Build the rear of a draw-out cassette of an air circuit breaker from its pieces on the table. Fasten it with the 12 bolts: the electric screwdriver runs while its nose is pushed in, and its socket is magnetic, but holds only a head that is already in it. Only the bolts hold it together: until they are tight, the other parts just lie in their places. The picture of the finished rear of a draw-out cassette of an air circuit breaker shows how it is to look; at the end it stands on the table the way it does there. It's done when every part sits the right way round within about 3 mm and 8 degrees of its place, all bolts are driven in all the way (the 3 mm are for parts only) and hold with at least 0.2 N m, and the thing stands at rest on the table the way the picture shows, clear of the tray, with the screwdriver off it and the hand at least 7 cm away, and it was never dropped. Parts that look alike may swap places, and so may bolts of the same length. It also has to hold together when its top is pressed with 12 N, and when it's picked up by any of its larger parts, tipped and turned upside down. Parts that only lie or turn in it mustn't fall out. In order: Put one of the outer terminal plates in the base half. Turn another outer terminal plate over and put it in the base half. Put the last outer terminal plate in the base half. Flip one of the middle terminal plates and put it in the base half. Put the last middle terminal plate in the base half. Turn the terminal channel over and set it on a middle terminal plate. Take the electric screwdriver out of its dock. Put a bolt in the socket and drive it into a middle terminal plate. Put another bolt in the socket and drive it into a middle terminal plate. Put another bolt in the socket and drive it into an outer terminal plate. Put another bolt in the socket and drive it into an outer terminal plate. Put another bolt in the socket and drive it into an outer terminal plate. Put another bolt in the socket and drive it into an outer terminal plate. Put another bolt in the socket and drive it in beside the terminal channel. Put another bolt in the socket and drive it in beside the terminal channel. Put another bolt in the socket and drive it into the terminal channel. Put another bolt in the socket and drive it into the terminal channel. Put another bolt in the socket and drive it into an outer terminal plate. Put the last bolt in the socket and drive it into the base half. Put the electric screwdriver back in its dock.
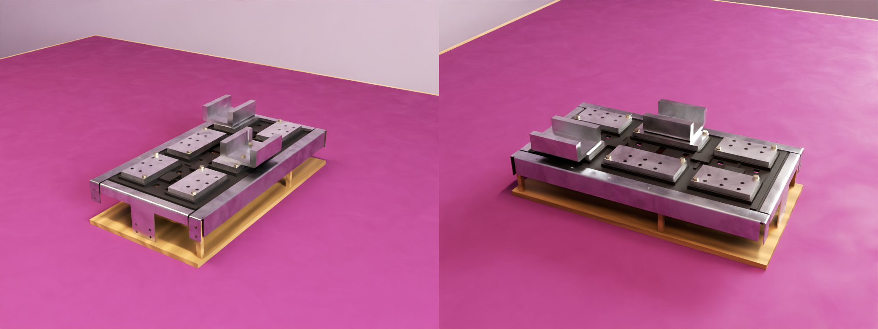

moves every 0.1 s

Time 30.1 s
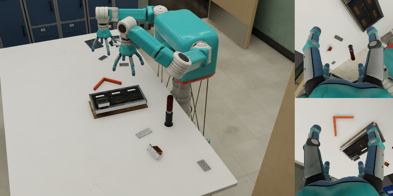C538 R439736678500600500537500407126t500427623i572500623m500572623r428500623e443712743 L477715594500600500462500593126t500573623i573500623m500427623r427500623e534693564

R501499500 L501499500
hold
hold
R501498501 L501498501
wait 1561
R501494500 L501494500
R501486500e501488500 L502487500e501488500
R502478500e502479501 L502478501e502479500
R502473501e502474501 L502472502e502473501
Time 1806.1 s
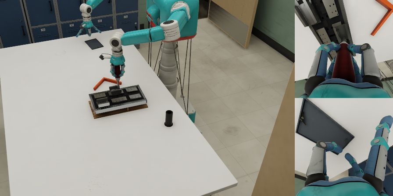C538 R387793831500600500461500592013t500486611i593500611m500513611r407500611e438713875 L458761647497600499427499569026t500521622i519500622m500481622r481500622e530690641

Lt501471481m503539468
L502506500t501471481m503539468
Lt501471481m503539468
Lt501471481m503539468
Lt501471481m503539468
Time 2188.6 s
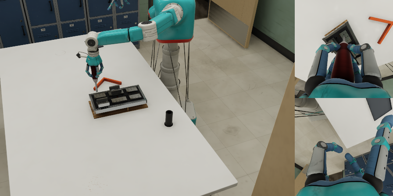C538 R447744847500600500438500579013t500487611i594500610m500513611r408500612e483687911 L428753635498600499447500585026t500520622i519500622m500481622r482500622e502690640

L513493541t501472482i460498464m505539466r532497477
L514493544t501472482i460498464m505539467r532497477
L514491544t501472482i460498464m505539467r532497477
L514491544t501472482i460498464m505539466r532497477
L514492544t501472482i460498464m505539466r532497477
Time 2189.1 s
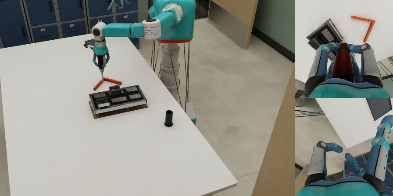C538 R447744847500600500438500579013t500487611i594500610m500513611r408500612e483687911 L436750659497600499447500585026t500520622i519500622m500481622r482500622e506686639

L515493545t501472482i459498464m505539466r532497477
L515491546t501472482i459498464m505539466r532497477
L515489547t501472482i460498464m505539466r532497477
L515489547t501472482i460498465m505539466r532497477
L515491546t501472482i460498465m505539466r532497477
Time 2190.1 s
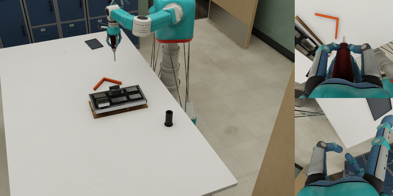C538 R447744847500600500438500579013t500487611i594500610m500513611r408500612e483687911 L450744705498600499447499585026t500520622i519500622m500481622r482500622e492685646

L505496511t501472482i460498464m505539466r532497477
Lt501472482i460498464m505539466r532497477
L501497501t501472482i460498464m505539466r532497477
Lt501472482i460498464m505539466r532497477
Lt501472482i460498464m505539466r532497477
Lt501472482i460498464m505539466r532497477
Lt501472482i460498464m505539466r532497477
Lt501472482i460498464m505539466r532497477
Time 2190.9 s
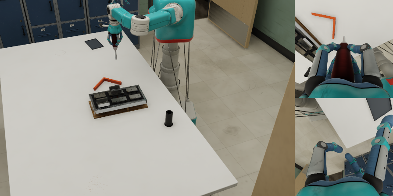C538 R447744847500600500438500579013t500487611i594500610m500513611r408500612e483686911 L451744708498600499447499585026t500520622i519500622m500481622r482500622e491685647

R500498499 L501497499t501472482i460498464m505539466r532497477 B500500504
R498498496500499500500 L504497496500499500500t501472482i460498464m505539466r532497477 B500500515
R494498489500497500500 L510497489500497500500t501472482i460498464m505539466r532497477 B500500532
R491498481500494500500 L516498483500495501500t501472482i460498464m505539466r532497477 B500501546
R490498477500494500500 L518498481500494500500t501472482i460498464m505539466r532497477 B500502556
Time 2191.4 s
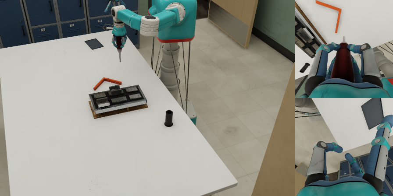C538 R440744836500600500429500570013t500487611i594500610m500513611r408500612e469688902 L461743698497600499437499578026t500520622i519500622m500481622r482500622e507684641

R490499478500495500500 L517498483500494500500t501472482i460498464m505539466r532497477 B500504564
R494499481500495500500 L515498486500495500500t501472482i460498464m505539466r532497477 B500506570
R498498485 L512498489500497500500t501472482i460498464m505539466r532497477 B500508569
R501498490500499501500 L507498493t501472482i460498464m505539466r532497477 B500511565
R502499497 L501497497t501472482i460498464m505539466r532497477 B500513559
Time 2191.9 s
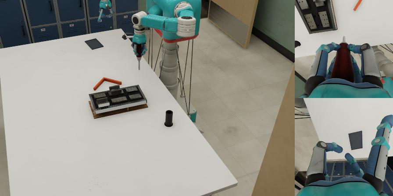C538 R427744800500600500410500544013t500487611i594500610m500513611r408500612e435689873 L491744676498600499415499553026t500520622i519500622m500481622r482500622e553682638

R504499503500501500500 L495497499500502500500t501472482i460498464m505539466r532497477 B500515548
R504499511500504500500 L489497502500504500500t501472482i460498464m505539466r532497477 B499517534
R504499516500505500500 L484497504499505500500t501472482i460498464m505539466r532497477 B499519521
R505498519499505500500 L482497506499505500500t501472482i460498464m505539466r532497477 B499520512
R505498518500505500500 L484497506500505500500t501472482i460498464m505539466r532497477
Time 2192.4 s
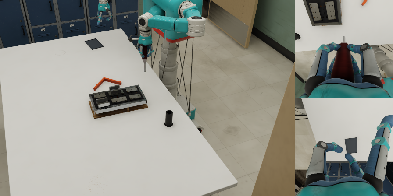C538 R426744794500600500408500539013t500487611i594500610m500513611r408500612e426688867 L496743673498600498413499550026t500520622i519500622m500481622r482500622e562684641

R504498514500504500500 L488497505500504500500t501472482i460498464m505539466r532497477
R502498509500503500500 L492498503t501472482i460498464m505539466r532497477
R501498505 L496498502500501500500t501472483i460498464m505539467r532497478
Lt501472483i460498464m505539467r532497478
R502498501 L501497501t501472482i460498464m505539466r532497478
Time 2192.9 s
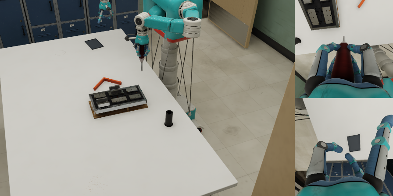C538 R428744798500600500410500543013t500487611i594500610m500513611r408500612e428688871 L492744674498600498415500553026t500520622i519500622m500481622r482500622e557685641

R502499502 L500497501t501472482i460498464m505540466r532497478
Lt501472482i460498464m505540466r532497478
Lt501472482i460498464m505539466r532497478
Lt501472482i460498464m505539467r532497478 B500500500
Lt501472482i460498464m505539466r532497478
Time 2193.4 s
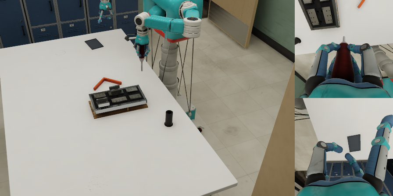C538 R428744798500600500410500543013t500487611i594500610m500513611r408500612e428688871 L493744674498600498415500553026t500520622i519500622m500481622r482500622e558685642

Lt501472482i460498464m505540466r532497478
R501499502 L499498501t501472482i460498464m505540466r532497478
Lt501472482i460498464m505539467r532497478
Lt501472482i460498464m505539467r532497478
L501497501t501472482i460498464m505539466r532497478
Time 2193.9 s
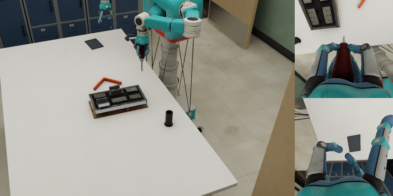C538 R428744798500600500410500543013t500487611i594500610m500513611r408500612e428688871 L493744674498600498415500552026t500520622i519500622m500481622r482500622e558685642

Lt501472482i460498464m505540466r532497478
R500498501 Lt501472482i460498464m505540466r532497478
Lt501472482i460498464m505539467r532497478
R501498500 L502497501t501472482i460498464m505539467r532497478
Lt501472482i460498464m505539466r532497478
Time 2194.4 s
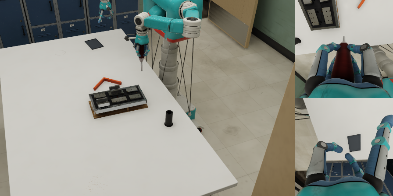C538 R428744799500600500410500543013t500487611i594500610m500513611r408500612e428688871 L492743675498600498415500553026t500520622i519500622m500481622r482500622e557685642

L502498500t501472482i460498464m505540466r532497478
Lt501472482i460498464m505540466r532497478
R501498500 Lt501472482i460498464m505539467r532497478
Lt501472482i460498464m505539467r532497478
Lt501472482i460498464m505539466r532497478
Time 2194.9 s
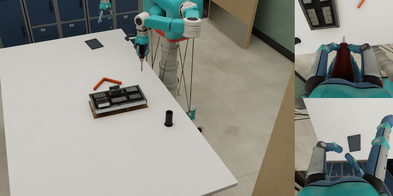C538 R428744798500600500410500543013t500487611i594500610m500513611r408500612e428688871 L492744675498600498415500553026t500520622i519500622m500481622r482500622e557685642

L501497500t501472482i460498464m505540466r532497478
Lt501472482i460498464m505540466r532497478
Lt501472482i460498464m505539467r532497478
Lt501472482i460498464m505539467r532497478
Lt501472482i460498464m505539466r532497478
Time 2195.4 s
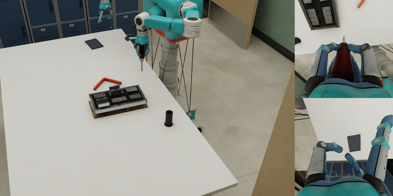C538 R428744798500600500410500543013t500487611i594500610m500513611r408500612e428688871 L492744674498600498415500553026t500520622i519500622m500481622r482500622e557685642

L501497500t501472482i460498464m505540466r532497478
L503497496t501472482i460498464m505539466r532497478
L506497491t501472482i460498464m505539467r532497478
L510498482t501472482i460498464m505539467r532497478
L514498474t501472482i460498464m505539466r532497478
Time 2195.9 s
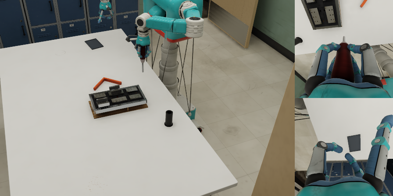C538 R428744798500600500410500543013t500487611i594500610m500513611r408500612e428688871 L495744670498600498415500553026t500520622i519500622m500481622r482500622e562685641

L517498466t501472482i460498464m505540466r532497478
L519498461t501472482i460498464m505539466r532497478
L521499458t501472482i460498464m505539467r532497478
L522500457t501472482i460498464m505539467r532498478
L522500458t501472482i460498464m505540466r532498478
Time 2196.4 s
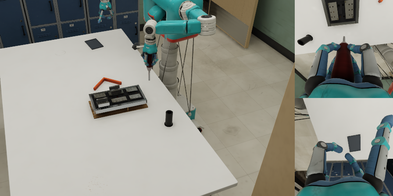C538 R428744798500600500410500543013t500487611i594500610m500513611r408500612e428688871 L505745648498600498415499553026t500520622i519500622m500481622r482500622e577682643

L521500458t501472482i460498464m505540466r532498478
L520500458t501472482i460498464m505539467r532498478
L520500458t501472482i460498464m505539467r532498478
L520500458t501472482i460498464m505540466r532498478
L520500459t501472482i460498464m505540466r532498478
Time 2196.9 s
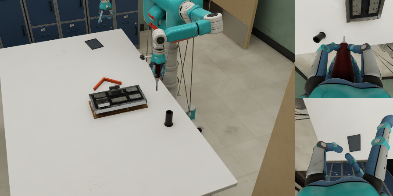C538 R428744798500600500410500543013t500487611i594500610m500513611r408500612e428688871 L515746625498600498415499553026t500520622i519500622m500481622r482500622e585681645

L520500460t501472482i460498464m505540466r532498478
L520499460500500501500t501472482i460498464m505539466r532498478
L520499459t501472482i460498464m505539466r532498478
L520498459t501472482i460498464m505539466r532498478
L518498463t501472482i460498464m505539466r532498478
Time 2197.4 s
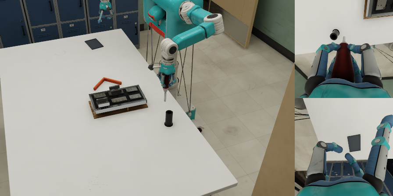C538 R428744798500600500410500543013t500487611i594500610m500513611r408500612e428688871 L526747602497600499415498553026t500521622i519500622m500481622r482500622e586683645

L516498469t501472482i460498464m505539467r532498478e491503497
L511498479t501472482i460498464m505539467r532498478
L506497488t501472482i460498464m505539467r532498478
L504497495t501472482i460498464m505539466r532498478
Lt501472482i460498464m505539466r532498478
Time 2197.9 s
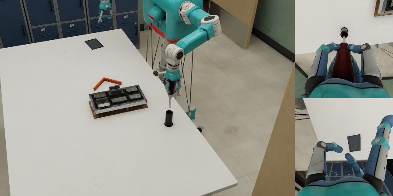C538 R428744798500600500410500543013t500487611i594500610m500513611r408500612e428688871 L531748591498600499415499553026t500521622i519500622m500481622r482500622e582684644

L501497500t501472482i460498464m505539467r532498478
Lt501472482i460498464m505539467r532498478
Lt501472482i460498464m505539467r532498478
Lt501472482i460498464m505539467r532498478
Lt501472482i460498464m505539467r532498478
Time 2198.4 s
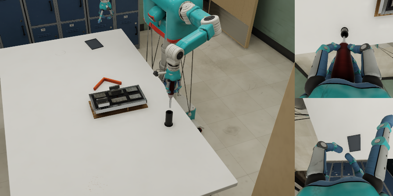C538 R428744798500600500410500543013t500487611i594500610m500513611r408500612e428688871 L531748591498600498415499553026t500521622i519500622m500481622r482500622e582684644

Lt501472482i460498464m505539467r532498478
Lt501472482i460498464m505539467r532498478
Lt501472482i460498464m505539467r532498478
Lt501472482i460498464m505539467r532498478
Lt501472482i460498464m505539467r532498478
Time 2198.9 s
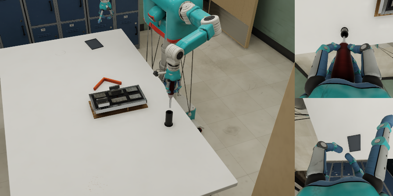C538 R428744798500600500410500543013t500487611i594500610m500513611r408500612e428688871 L531748591498600498415499553026t500521622i519500622m500481622r482500622e582684644

Lt501472482i460498464m505539467r532498478
Lt501472482i460498464m505539467r532498478
Lt501472482i460498464m505539467r532498478
Lt501472482i460498464m505539467r532498478
Lt501472482i460498464m505539467r532498478
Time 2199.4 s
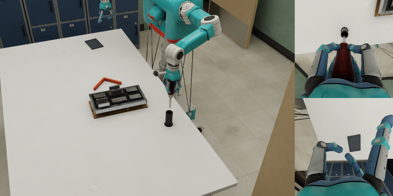C538 R428744798500600500410500543013t500487611i594500610m500513611r408500612e428688871 L531748591498600498415499553026t500521622i519500622m500481622r482500622e582684644

Lt501472482i460498464m505539467r532498478
Lt501472482i460498464m505539467r532498478
Lt501472482i460498464m505539467r532498478
Lt501472482i460498464m505539467r532498478
Lt501472482i460498464m505539467r532498478
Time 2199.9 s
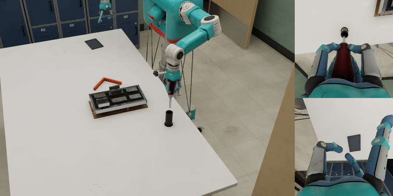C538 R428744798500600500410500543013t500487611i594500610m500513611r408500612e428688871 L531748591498600498415499553026t500521622i519500622m500481622r482500622e582684644

Lt501472482i460498464m505539467r532498478
Lt501472482i460498464m505539467r532498478
Lt501472482i460498464m505539467r532498478
Lt501472482i460498464m505539467r532498478
Lt501472482i460498464m505539467r532498478
Lt501472482i460498464m505539467r532498478
Lt501472481i460498464m505539467r532498477
Lt501472481i460498464m505539467r532498477
Lt501472481i460498464m505539467r532498477
Lt501472482i460498464m505539467r532498478
Lt501472482i460498464m505539467r532498478
Lt501472482i460498464m505539467r532498478
Lt501472481i460498464m505539467r532498477
Lt501472481i460498464m505539467r532498477
Lt501472482i460498464m505539467r532498478
Lt501472482i460498464m505539467r532498478
Lt501472481i460498464m505539467r532498477
Lt501472481i460498464m505539467r532498477
